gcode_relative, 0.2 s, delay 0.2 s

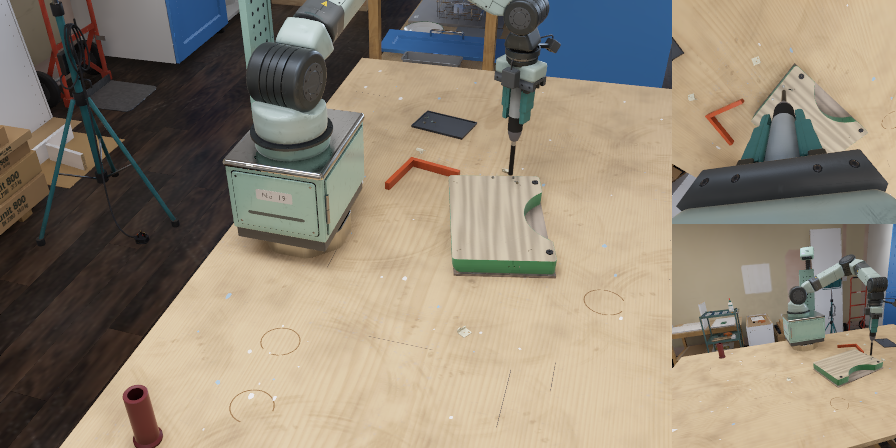R 397 258 969, 0 0 -100, 90 -44 1, 32. Camera 557 -1236 1749, -30 76 -58, 94 34 -5

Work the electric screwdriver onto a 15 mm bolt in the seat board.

G91 G1 X1.5 Y4.7 Z-2.3 A0.0 B0.0 C0.0 S0.0
